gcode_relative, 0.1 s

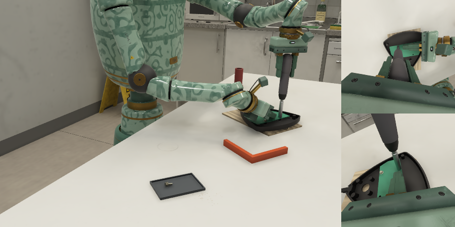R 535 5 36, 44 75 -49, 86 -51 0, 0. L 557 34 181, -1 0 -100, -80 -59 0, 34. Base. Camera 777 -1150 455, -46 82 -34, 87 49 0

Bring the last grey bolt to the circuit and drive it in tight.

T2 G91 G1 X0.0 Y-0.1 Z3.0 A0.0 B0.0 C0.0 S23.9
